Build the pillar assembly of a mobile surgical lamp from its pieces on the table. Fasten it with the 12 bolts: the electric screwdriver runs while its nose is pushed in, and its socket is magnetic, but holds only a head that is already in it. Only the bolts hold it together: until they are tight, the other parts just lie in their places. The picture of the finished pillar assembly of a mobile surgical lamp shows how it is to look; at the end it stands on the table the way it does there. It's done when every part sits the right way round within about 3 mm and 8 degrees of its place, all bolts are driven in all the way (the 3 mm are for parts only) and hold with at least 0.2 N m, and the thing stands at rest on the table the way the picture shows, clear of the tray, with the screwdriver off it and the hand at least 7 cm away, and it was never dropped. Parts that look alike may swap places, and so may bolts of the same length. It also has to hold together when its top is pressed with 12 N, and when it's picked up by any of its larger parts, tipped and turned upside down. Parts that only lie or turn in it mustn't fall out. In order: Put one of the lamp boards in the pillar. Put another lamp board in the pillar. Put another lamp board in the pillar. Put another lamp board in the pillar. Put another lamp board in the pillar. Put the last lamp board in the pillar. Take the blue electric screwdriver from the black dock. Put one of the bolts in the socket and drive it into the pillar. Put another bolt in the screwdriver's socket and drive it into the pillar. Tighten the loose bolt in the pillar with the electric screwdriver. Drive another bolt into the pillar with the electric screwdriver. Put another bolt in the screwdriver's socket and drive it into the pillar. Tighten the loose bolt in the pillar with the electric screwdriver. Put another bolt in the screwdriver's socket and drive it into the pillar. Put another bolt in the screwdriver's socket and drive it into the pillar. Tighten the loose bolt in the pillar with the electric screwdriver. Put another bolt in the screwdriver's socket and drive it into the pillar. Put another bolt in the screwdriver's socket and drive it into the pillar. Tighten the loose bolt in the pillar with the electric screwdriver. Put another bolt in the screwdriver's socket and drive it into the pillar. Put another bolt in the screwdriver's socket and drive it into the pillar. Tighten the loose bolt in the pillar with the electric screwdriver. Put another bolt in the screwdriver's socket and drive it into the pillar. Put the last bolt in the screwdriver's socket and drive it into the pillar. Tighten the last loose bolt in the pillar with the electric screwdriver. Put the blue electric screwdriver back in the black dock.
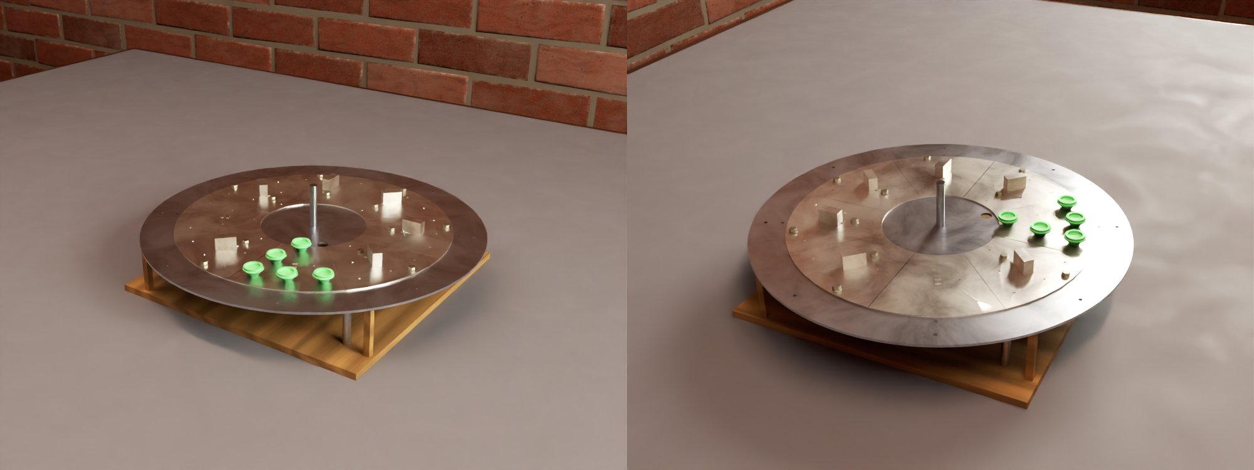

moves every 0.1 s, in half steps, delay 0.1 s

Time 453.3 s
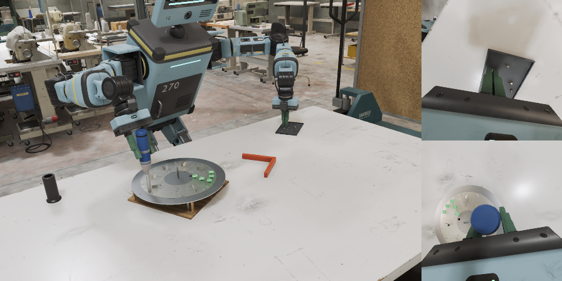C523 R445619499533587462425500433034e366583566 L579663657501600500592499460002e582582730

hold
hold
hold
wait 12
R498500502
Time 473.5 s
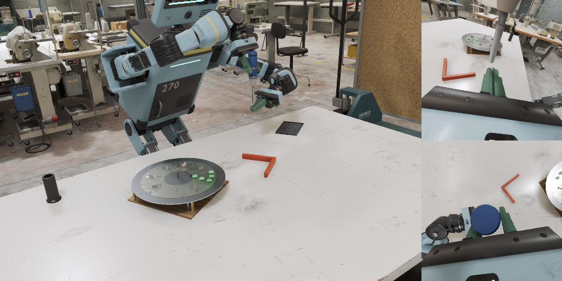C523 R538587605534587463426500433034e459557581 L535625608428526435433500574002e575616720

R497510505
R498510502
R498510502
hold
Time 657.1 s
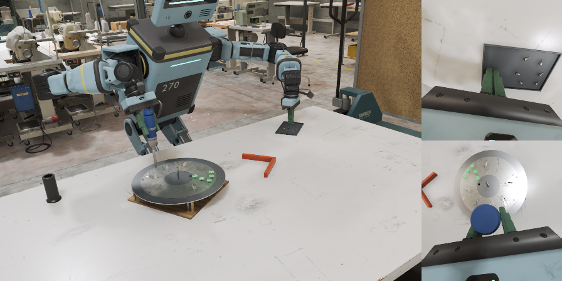C523 R445618541534587463426500433034e351581576 L586663661500600499448500415002e580593737

R503498503
R499498506
R497498503
R494498501
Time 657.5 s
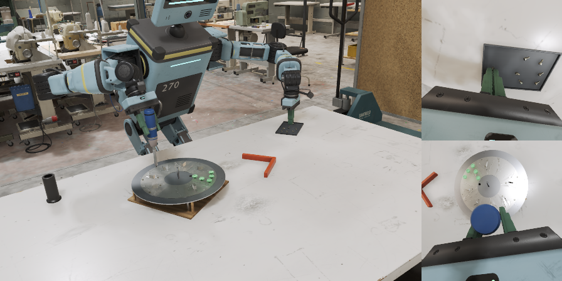C523 R445618541534587463426500433034e351581576 L586663661500600499448499415002e580593737

R496498499
R498498498
R499498496
R499498496
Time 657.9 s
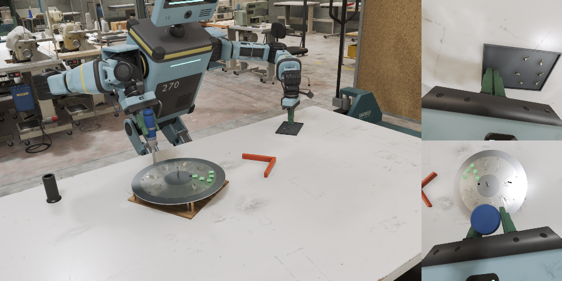C523 R444618541534587463426500433034e351581577 L586663661500600499448499415002e580593737

R502498498
R503498497
R503498497
R504498499
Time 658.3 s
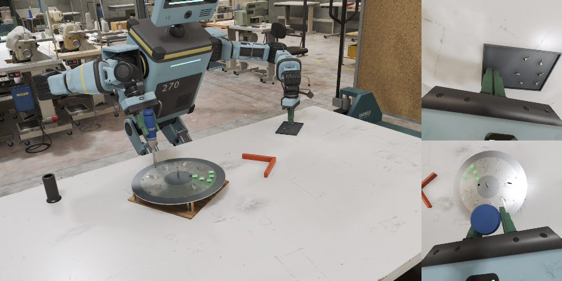C523 R445618540534587463426500433034e351581576 L586663661500600499448499415002e580593737

R505498503
R503498505
hold
R499498504
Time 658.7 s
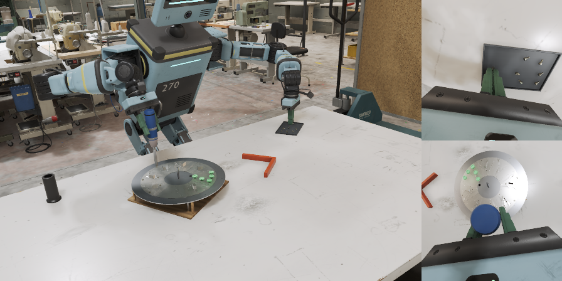C523 R445618541534587463426500433034e352581576 L586663661500600499448499415002e580593737

R497498505
R497498505
R497498503
R496498499
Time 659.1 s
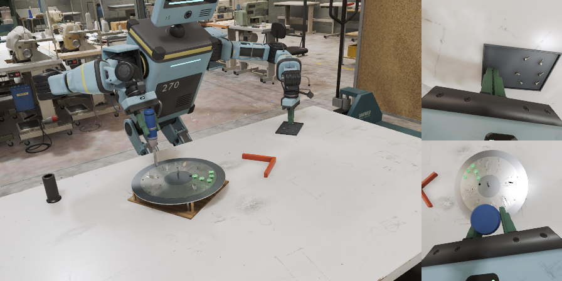C523 R445618541534587463426500433034e351581576 L586663661500600499448499415002e580593737

R495498497
R495498497
hold
R500498498
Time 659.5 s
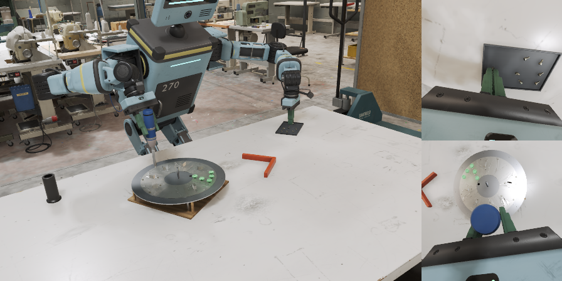C523 R444618541534587463426500433034e351581577 L586663661500600499448499415002e580593737

R502498498
R503498497
R506498499
R506498501
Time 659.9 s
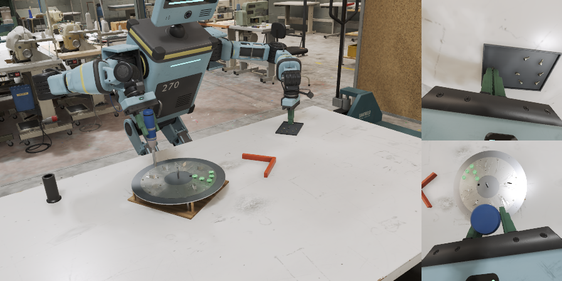C523 R444618540534587463426500433034e351581576 L586663661500600499448499415002e580593737

R505498503
hold
R501498504
R499500506
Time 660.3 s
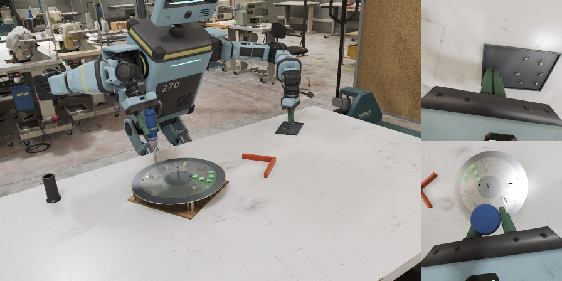C523 R445618541534587463426500433034e352581576 L586663661500600499448499415002e580593737

R497500505
R497500503
R497498503
R494498501
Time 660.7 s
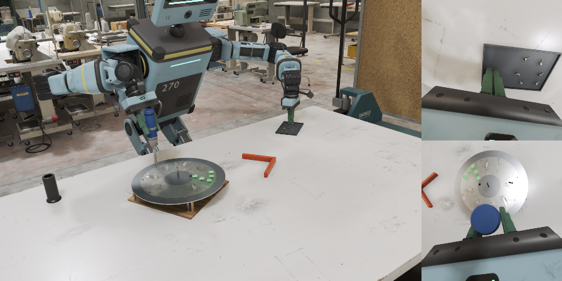C523 R445618541534586463426500433034e351581576 L586663661500600499448499415002e580593737

R496500499
R497500497
R499500496
R499500494
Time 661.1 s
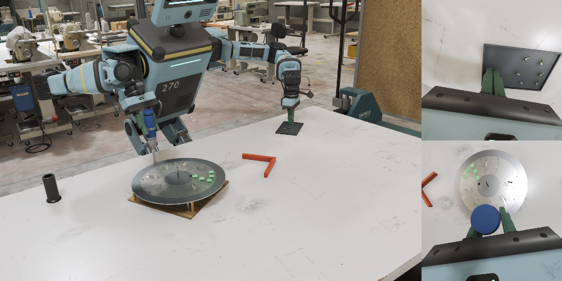C523 R444618541534587463426501433034e351581577 L586663661500600499448499415002e580593737

R501500496
R504500499
R504500501
hold
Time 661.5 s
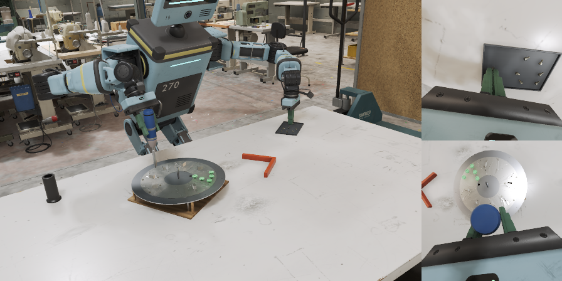C523 R445618541533587463426500433034e351581576 L586663661500600499448500415002e580593737

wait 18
R500498500
R500496500
hold
R498496498
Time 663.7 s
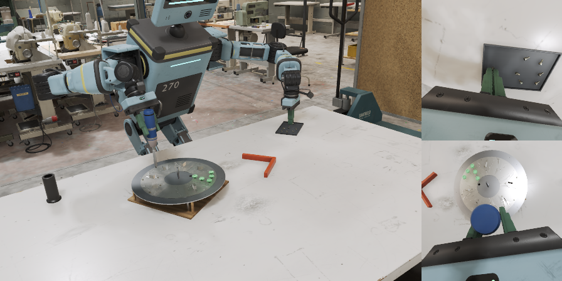C523 R445618541534587463426500433034e351581576 L586663661500600499448500415002e580593737

R500498498
R502498498
R502498500
R502498502
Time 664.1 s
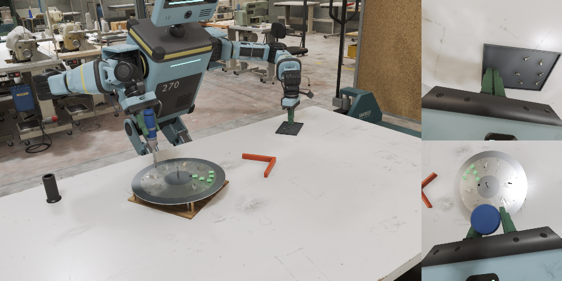C523 R445618540534587463426500433034e351581576 L586663661500600499448499415002e580593737

R503498503
R501498506
hold
R499498504
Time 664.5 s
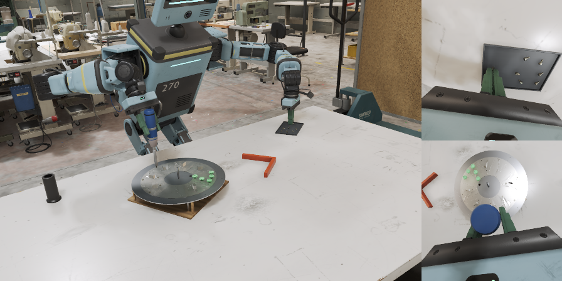C523 R445618541534587463426500433034e352581576 L586663661500600499448499415002e580593737

R497498503
R496498501
R498498498
R497500497
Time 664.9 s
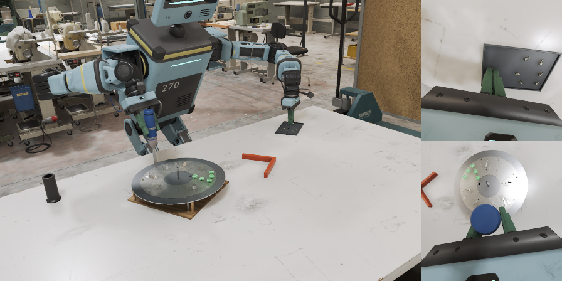C523 R445618541534587463426500433034e351581576 L586663661500600499448499415002e580593737

R497500497
R499498496
R502498498
R504498499
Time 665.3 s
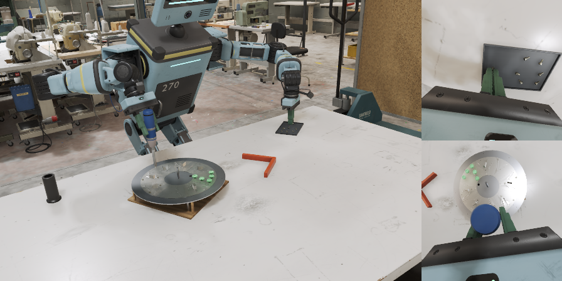C523 R444618540534587463426500433034e351581576 L586663661500600499448499415002e580593737

hold
R502498502
R501500504
hold
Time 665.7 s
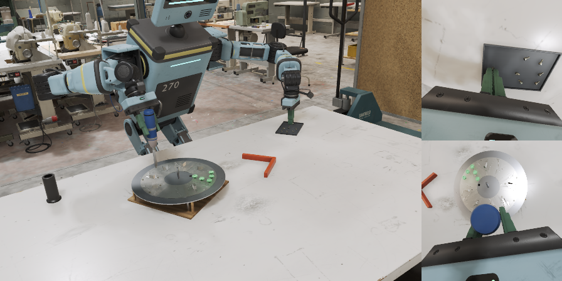C523 R445618541534587463426500433034e351581576 L586663661500600499448499415002e580593737

R499500504
R497500505
hold
R496498501
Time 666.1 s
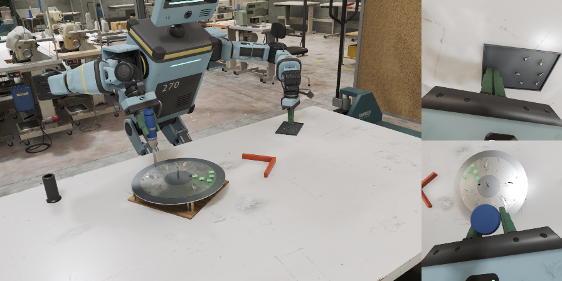C523 R445618541534586463426500433034e351581576 L586663661500600499448500415002e580593737

R498498498
hold
R500498498
R501498496
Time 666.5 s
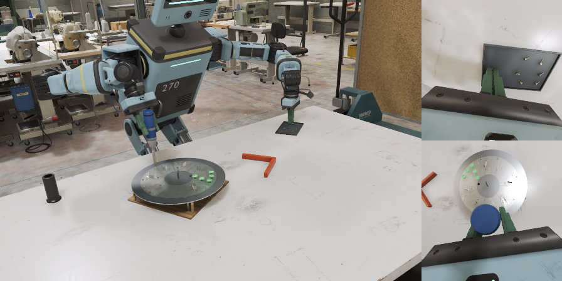C523 R444618541534587463426500433034e351581577 L586663661500600499448499415002e580593737

hold
R504498499
hold
R504498501
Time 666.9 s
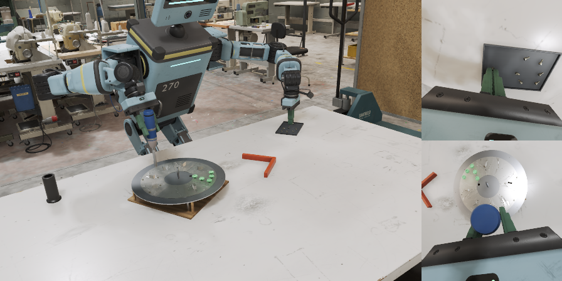C523 R445618540534587463426500433034e351581576 L586663661500600499448499415002e580593737

R503498503
R501498506
R498498502
R496498499
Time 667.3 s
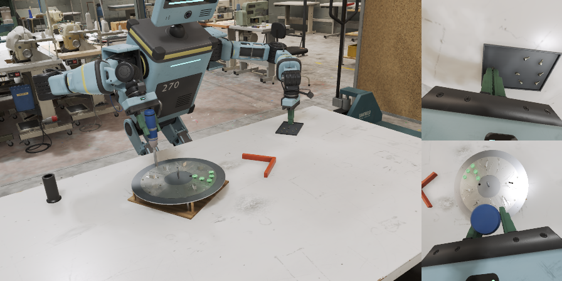C523 R445618541534587463426500433034e352581576 L586663661500600499448499415002e580593737

R496498499
hold
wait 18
R500500500
R500502500
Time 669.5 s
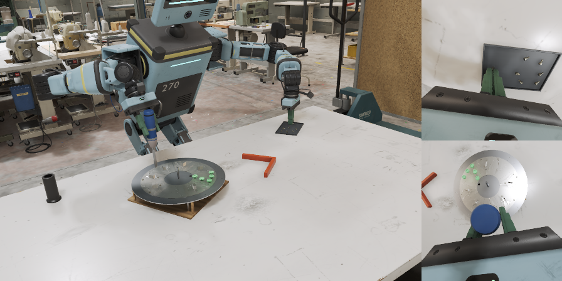C523 R445618541534587463426500433034e351581576 L586663661500600499448499415002e580593737

R500502500
R502502500
R502500502
hold
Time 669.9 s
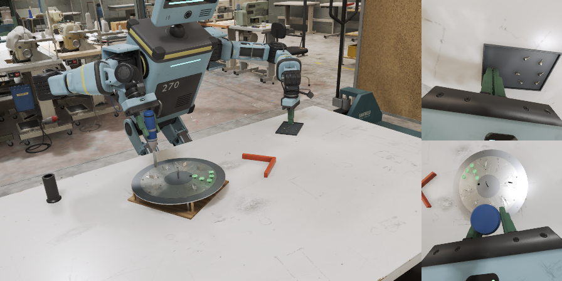C523 R445619541533587463426500433034e351581576 L586663661500600499448499415002e580593737

R499500504
R497500503
R496500501
hold
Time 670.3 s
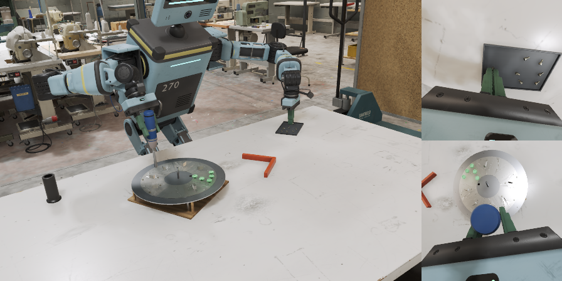C523 R445619541534586462426500433034e351581576 L586663661500600499448499415002e580593737

R500500498
hold
hold
R502500500
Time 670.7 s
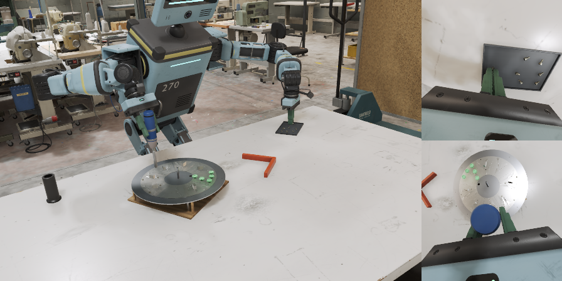C523 R445619541534586463426500433034e351581576 L586663661500600499448499415002e580593737

R500500502
R500500502
hold
hold
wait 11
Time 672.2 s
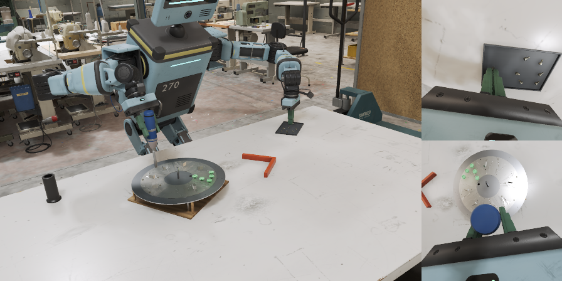C523 R445619541534586463426500433034e351581576 L586663661500600499448499415002e580593737

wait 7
R500504500
R500506500
R500508500
R500510500
hold
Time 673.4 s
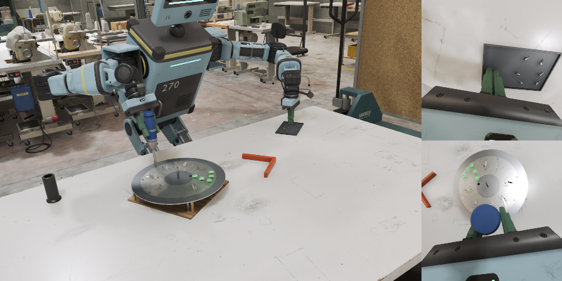C523 R445619541534586462426500433034e351581576 L586663661500600499448499415002e580593737

hold
hold
hold
hold
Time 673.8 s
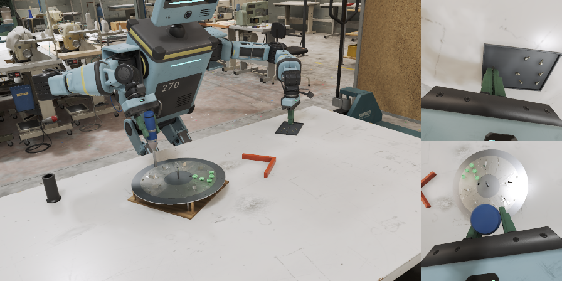C523 R445620541534586462426500433034e351581576 L586663661500600499448499415002e580593737

hold
hold
hold
hold
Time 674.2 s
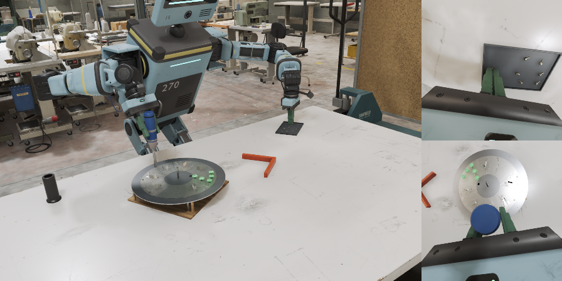C523 R445620541534586462426500433034e351581576 L586663661500600499448499415002e580593737

hold
hold
hold
R500506500
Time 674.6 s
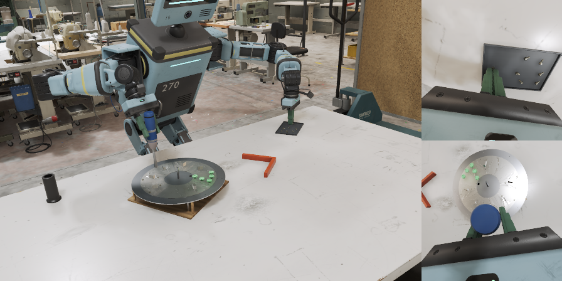C523 R445620541534586462426500433034e351581576 L586663661500600499448499415002e580593737

hold
R500504500
R500500500
hold
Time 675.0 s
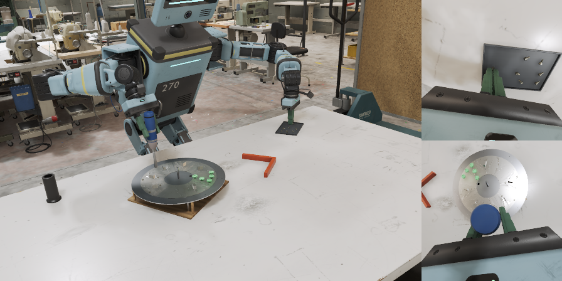C523 R445620541534586462426500433034e351581576 L586663661500600499448499415002e580593737

R500500500
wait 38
R500500500
R500498500
hold
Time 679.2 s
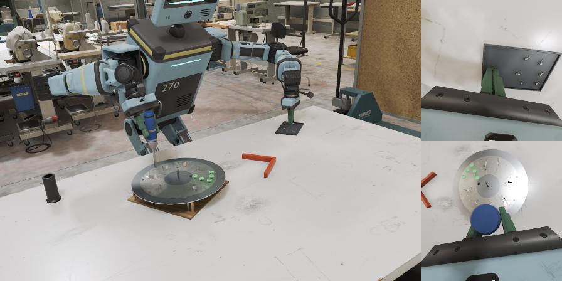C523 R445619541534586463426500433034e351581576 L586663661500600499448499415002e580593737

R500496500
R500494500
hold
R500492500
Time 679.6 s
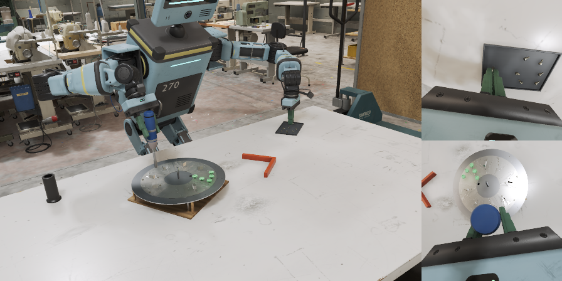C523 R445619541534587463426500433034e351581576 L586663661500600499448500415002e580593737

R500492502
R499494504
R497498503
R496498499
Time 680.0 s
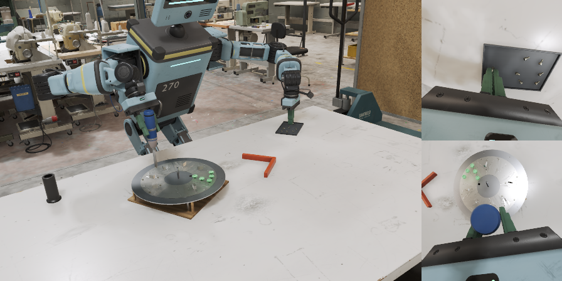C523 R445618541534587463426500433034e351581576 L586663661500600499448499415002e580593737

R500496498
hold
hold
hold
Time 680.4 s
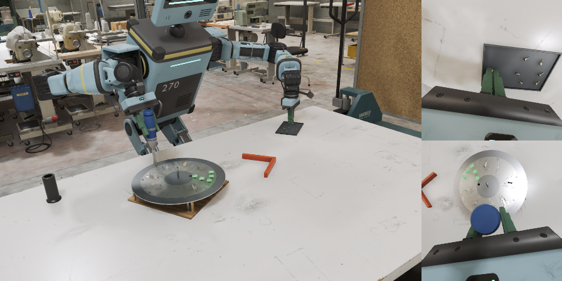C523 R444618541534587463426500433034e351581576 L586663661500600499448499415002e580593737

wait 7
R500496502
R500488502 L500490500
R500474502 L500478498500502500500
R500452502 L492462492497508503500
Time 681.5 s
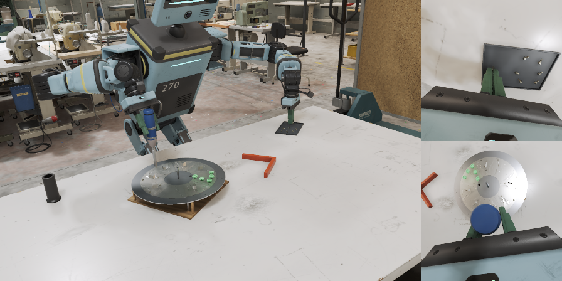C523 R444617541533587463426500433034e351581576 L586662661500600499448500415002e580593737

R507436505 L479454480492518508500
R526432515 L460458460481536516500e503488495
R547440529e548478467 L444468441470552523500
R565456543 L436474430462560525500e501508487
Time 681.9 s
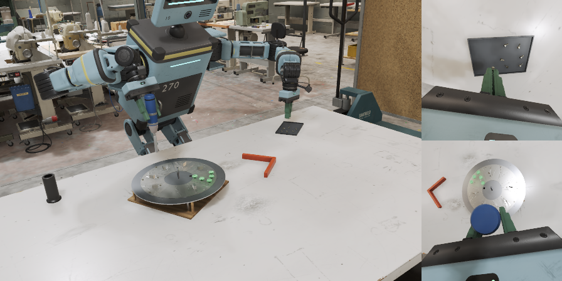C523 R448604543534587463426500433034e355579573 L579653654490599490432486428002e581590737

R577470551e573470459 L430478425456562522500
R580478556 L427480428451562519500e499530486
R582470558e589462466 L430468425444562516500
R581480560 L430474431441558513500
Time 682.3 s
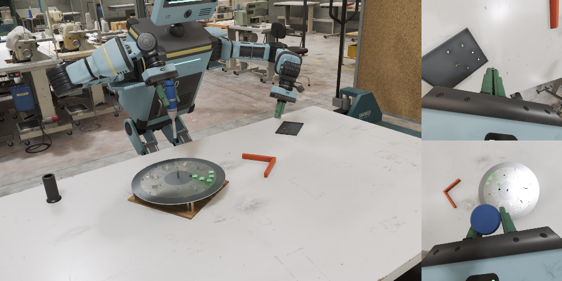C523 R465598554533587463426500433034e371574564 L564648638466589469413458475002e581592733

R582472558 L437460428437554510500
R582478558 L438460432434550506500
R582476556e601464492 L441458435431546503500
R580474558 L444454439428540499500
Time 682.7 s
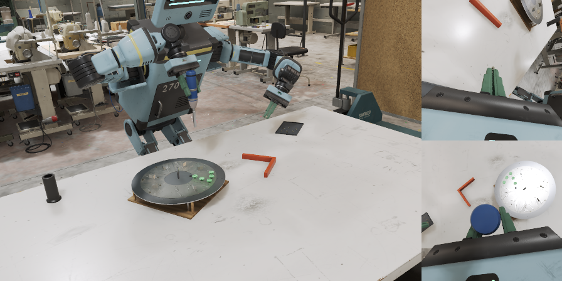C523 R483593567533587463426500433034e393567559 L550640623444566450417455532002e580601729

R579474561 L449452444426536498500
R579476561 L454456451429530495500
R581474560e598464526 L460456456433522494500
R583474560 L471468470450514497500e486540483
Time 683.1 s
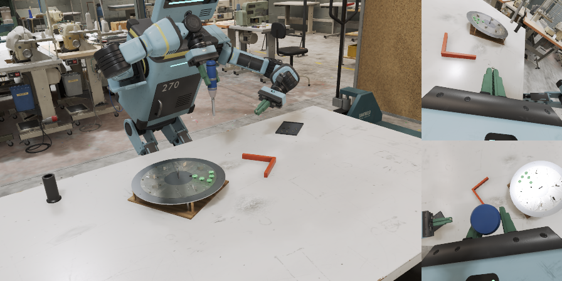C523 R500587580533587463426500433034e415559560 L539629611431538438430485569002e576612723

R580474558 L482480483471508498500
R580474556 L492488492485504499500
R577478553
R568488547
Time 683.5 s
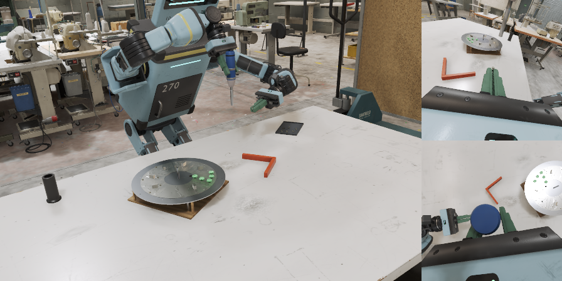C523 R518582592533587463426500433034e436553568 L536625608428526436433500575002e574618720

R558500540
R550508534
R546512533
R541516528
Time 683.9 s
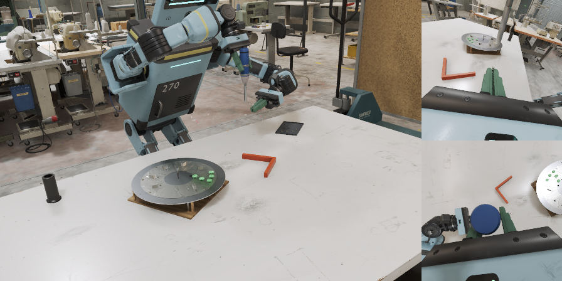C523 R531583601533587463426500433034e450551577 L536625608428526436433500575002e574618720

R536516523
R524510515
R512504510
R505500503
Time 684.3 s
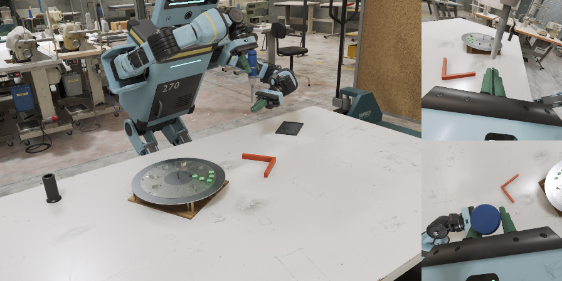C523 R537586605533587463426500433034e457552582 L536625608428526436433500575002e574618720

hold
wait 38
R498502502
R497508505
R495514505
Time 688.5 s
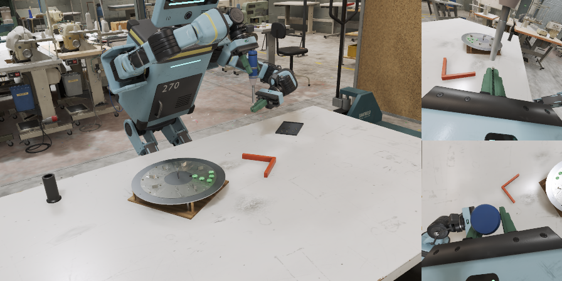C523 R538586606534587463426500433034e457552582 L536625608428526436433500575002e574618720

R497516505
R498514502
R498510500 L500498500
R498506500
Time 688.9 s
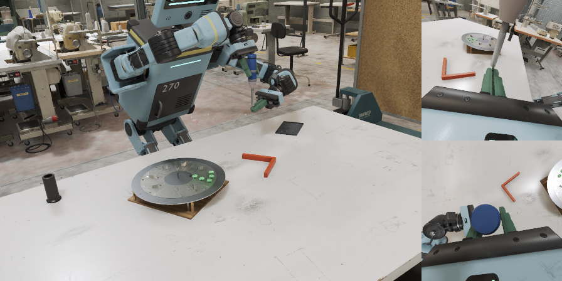C523 R537590606534587463426500433034e457554581 L536625608428526436433500575002e574618720

hold
hold
R500500500
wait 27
R498500502
R495500505
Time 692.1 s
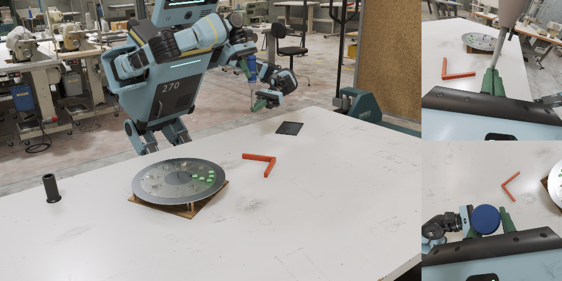C523 R537591606534587463426500433034e457554581 L536625608428526436433500575002e574618720

hold
R498502498
R502502498
R503502497
